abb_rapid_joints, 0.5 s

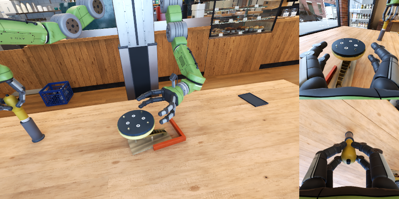R joints 38 11 44 47 45 -128 -113, 470 -507 183, -1 0 -100, -51 86 1, 9, tips 19 -12 144, 18 13 144, -18 12 144, -18 -13 144. L joints 2 -3 28 37 119 -73 -8, 556 -10 134, 49 -86 -11, -87 -50 0, 110, tips 19 63 147, 18 -63 147, -18 -62 147, -18 62 147. Torso joints 813. Base. Camera 971 -53 437, -84 8 -53, 14 99 -7
T_ROB_R: MoveAbsJ [38.4,11.4,43.8,46.6,45.4,-127.7,-113.2], vmax, fine, tool0;
T_ROB_R: g_MoveTo 9.0;
T_ROB_R: Set_thumb [19.2,-12.3,144.5];
T_ROB_R: Set_index [18.4,12.7,144.0];
T_ROB_R: Set_middle [-18.4,12.0,143.9];
T_ROB_R: Set_ring [-18.4,-12.6,144.2];
T_ROB_L: MoveAbsJ [1.7,-2.7,28.0,37.2,118.6,-73.1,-7.8], vmax, fine, tool0;
T_ROB_L: g_MoveTo 109.5;
T_ROB_L: Set_thumb [18.5,62.8,146.7];
T_ROB_L: Set_index [18.4,-62.7,146.8];
T_ROB_L: Set_middle [-18.4,-62.4,147.1];
T_ROB_L: Set_ring [-18.4,62.4,146.8];
Set_torso [813.2];
Set_base [0.0,0.0,0.0];

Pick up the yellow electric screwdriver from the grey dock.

T_ROB_R: MoveAbsJ [38.4,10.5,47.3,46.3,47.7,-131.4,-110.7], vmax, fine, tool0;
T_ROB_R: g_MoveTo 0.0;
T_ROB_R: Set_thumb [17.2,0.7,138.5];
T_ROB_R: Set_index [20.4,-9.3,133.1];
T_ROB_R: Set_middle [-16.4,-8.0,133.9];
T_ROB_R: Set_ring [-16.4,9.4,133.2];
T_ROB_L: MoveAbsJ [1.8,-2.9,28.1,37.3,118.5,-73.1,-7.7], vmax, fine, tool0;
T_ROB_L: Set_thumb [18.5,62.9,146.7];
T_ROB_L: Set_index [18.4,-63.3,146.9];
T_ROB_L: Set_middle [-18.4,-62.8,147.0];
T_ROB_L: Set_ring [-18.4,62.8,146.7];
Set_base [0.0,-0.1,0.0];
